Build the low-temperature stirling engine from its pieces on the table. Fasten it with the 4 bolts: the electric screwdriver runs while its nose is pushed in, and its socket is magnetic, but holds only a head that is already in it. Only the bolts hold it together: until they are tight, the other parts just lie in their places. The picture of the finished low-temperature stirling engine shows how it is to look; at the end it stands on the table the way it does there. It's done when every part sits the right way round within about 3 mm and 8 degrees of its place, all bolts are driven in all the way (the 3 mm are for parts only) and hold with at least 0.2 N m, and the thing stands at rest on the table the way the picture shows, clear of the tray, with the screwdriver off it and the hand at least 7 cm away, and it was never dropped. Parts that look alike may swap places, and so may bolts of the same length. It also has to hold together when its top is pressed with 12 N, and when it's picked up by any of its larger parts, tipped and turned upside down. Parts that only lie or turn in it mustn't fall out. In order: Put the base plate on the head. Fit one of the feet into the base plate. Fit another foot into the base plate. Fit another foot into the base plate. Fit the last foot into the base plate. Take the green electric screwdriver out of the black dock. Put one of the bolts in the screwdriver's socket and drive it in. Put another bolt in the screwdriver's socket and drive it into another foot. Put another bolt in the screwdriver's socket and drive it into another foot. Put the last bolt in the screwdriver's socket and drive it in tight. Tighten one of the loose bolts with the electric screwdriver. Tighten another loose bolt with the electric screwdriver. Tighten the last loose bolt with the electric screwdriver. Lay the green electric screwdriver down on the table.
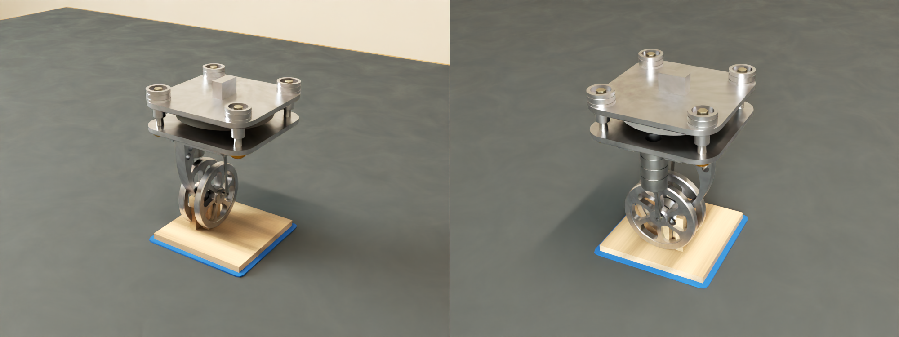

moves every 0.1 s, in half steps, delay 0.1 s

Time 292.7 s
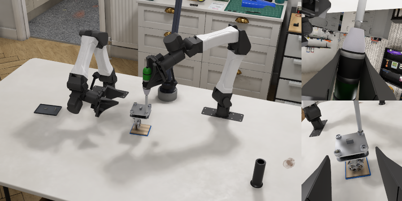C532 R473746652595522479479498402075 L498723638417543464542504409036

hold
hold
hold
L565642536
hold
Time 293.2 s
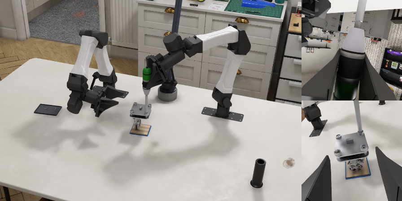C532 R473746652595522479479498402075 L498724638417544464542504409036

hold
L564642538
hold
L565642536
hold
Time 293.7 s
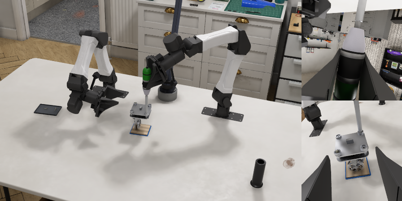C532 R473746652595522479479498402075 L498724638417544464542504409036

L563640535528500447500
L561634534527500449500
L553620528526500455500
L542602524522500462500
L528572520515502472500
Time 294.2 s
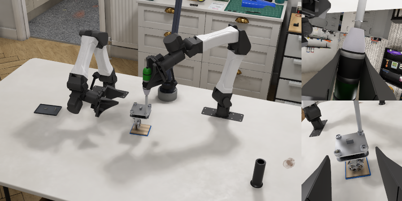C532 R473746652595522479479498402075 L498723637417543464542504409036

L515540510510500485500
L506514506503500495500
L498488499498500503500
L493474496495500508500
L490464496493500512500
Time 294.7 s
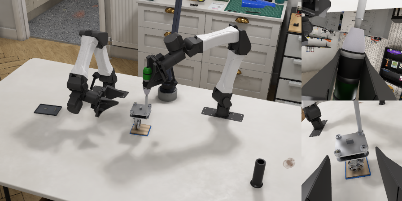C532 R473746652595522479479498402075 L498722638417541463542505409036

L489462498
hold
hold
hold
hold
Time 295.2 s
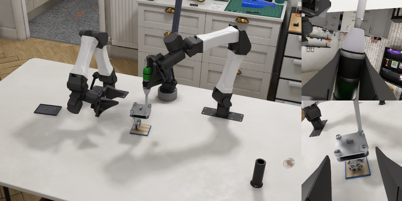C532 R473746652595522479479498402075 L498722638417541463542505409036

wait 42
L492460495
L490456494492500516500
L490454496491502518500
L494450499488502523500
L499446502485500528500
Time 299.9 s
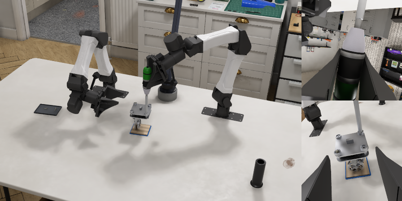C532 R473746652595522479479498402075 L499722637416541463542505409036

L504446505482500533500
L510444504481500538500
L513444506479500541500
L515446510478500543500
L516446508478500543500
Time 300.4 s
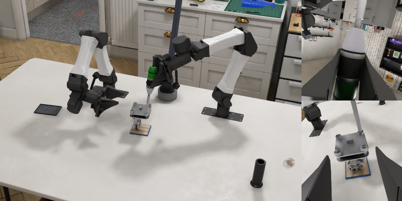C532 R473746652595522479479498402075 L503722640412527461542504409036

L517446511478500543500
L519446512478500543500
L521444508478500543500
L519442512479500541500
L517436511478500538500
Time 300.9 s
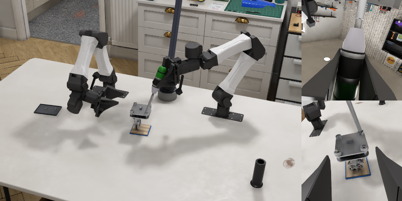C532 R473746652595522479479498402075 L509723643409506459541504409036

L516428508479500537500
L515418507482500536500
L507410507482500533500
L506408506483500532500
L506412501484500530500
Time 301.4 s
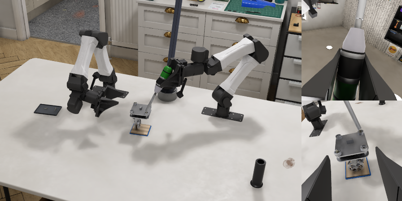C532 R473746652595522479479498402075 L512722645409494459541503409036

L508418503
hold
L505426503
hold
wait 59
R497502501499500502497
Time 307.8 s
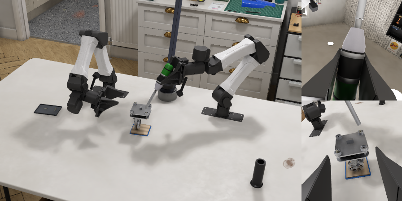C532 R473746652595522479479498402075 L513720645409491459541503409036

R490506501496500507500
R478514501492500516497
R456524498486500529500
R436534497482500540497
R417540500479500548500
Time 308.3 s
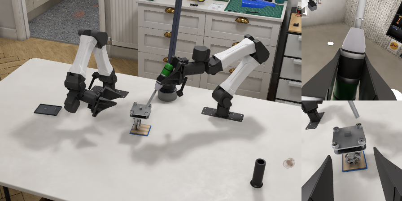C532 R469749652593531478480491402069 L513720645409491459541503409036

R404546503480500554497
R393546506483500558500
R390542509487502555497
R387536514490502553500
R387530522494502551497
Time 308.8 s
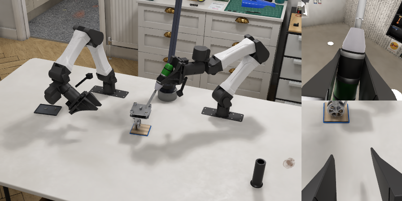C532 R446760653571564472489470405060 L513720645409491459541503409036

R385526525497500550500
R388522529501502548497
R389518534504502547500
R390516540507502545497
R394516545511502540500
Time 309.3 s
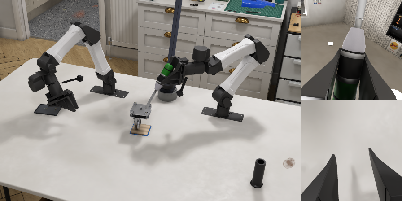C532 R418767660539587471501468405054 L513720645409491459541503409036

R397518551514502535497
R403526557517504529500
R408536560520504524497
R414542566525502520500
R418540567525502516497
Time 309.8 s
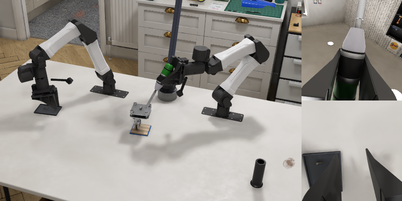C532 R394773672513598482506481402045 L513720645409491459541503409036

R428534566525502513500
R440528559521502511497
R458522544515500507500
R472514530508500505497
R484508514
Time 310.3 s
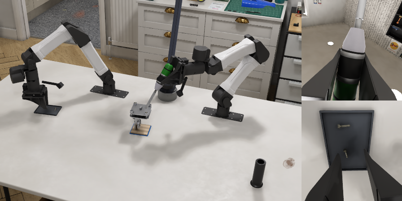C532 R379780687502600501506500400039 L513720645409491459541503409036

R492504505502500501497
hold
R497502501500500500497
hold
R497502501502500501497
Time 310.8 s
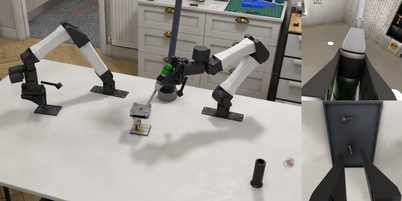C532 R377781689501600502506502400030 L513720645409491459541503409036

hold
R498502503500502500497
hold
R500502500500500500497
hold
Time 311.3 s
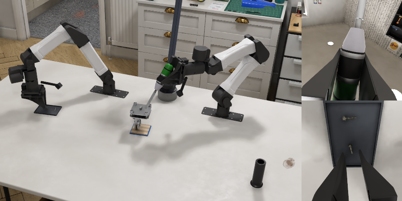C532 R377781689501600502506502400024 L513720645409491459541503409036

R499502502500500500497
hold
R499502502500500500497
hold
R500502500500500500497
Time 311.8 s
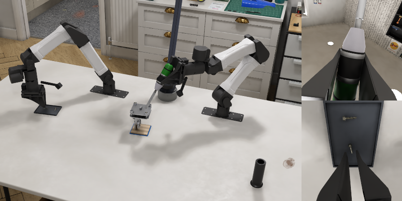C532 R377781689501600502506502400015 L513720645409491459541503409036

hold
R499504502
R499506502
R499510502
R499512502
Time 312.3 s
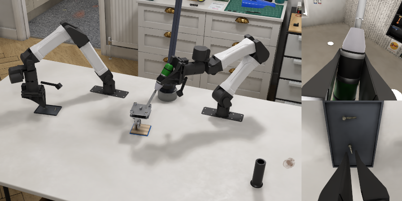C532 R377782689500600502506502400012 L513720645409491459541503409036

R499516502501502498500
R500518504
R500516504
R501514503
R500510500
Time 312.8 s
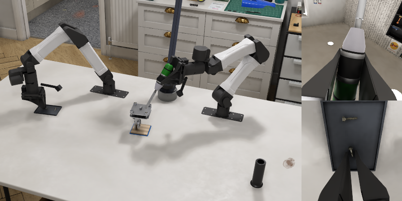C532 R376784689501600502505502400012 L513720645409491459541503409036

R501508503
hold
R502506501
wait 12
R501506503503500499497
hold
R499506502500500500497
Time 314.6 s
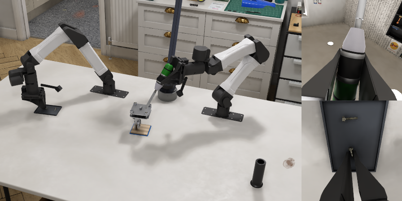C532 R376785689500600503506503400008 L513720645409491459541503409036

hold
R502506501501500498497
hold
hold
R502506501501500498506
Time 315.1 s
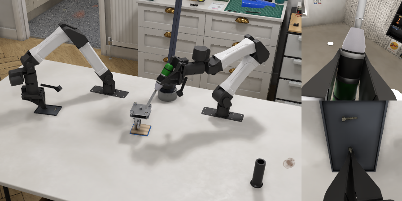C532 R376785689500600503505502400001 L513720645409491459541503409036

hold
hold
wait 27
R502500501
R503494499
R506484494498500499500
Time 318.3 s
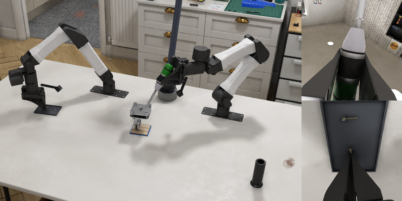C532 R377785689501600503506503400002 L513720645409491459541503409036

R515478483495500497500
R530470467490500494500
R546466449485500490500
R564466436479498485500
R578468431477498481500
